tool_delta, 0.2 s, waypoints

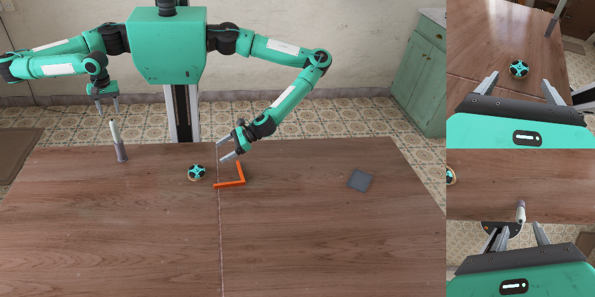R -461 727 1078, 0 100 -1, -97 0 -26, 52. L -11 872 993, -84 53 -14, -16 0 99, 95. Base. Camera 989, 0 65 76, 100 0 0

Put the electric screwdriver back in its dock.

done
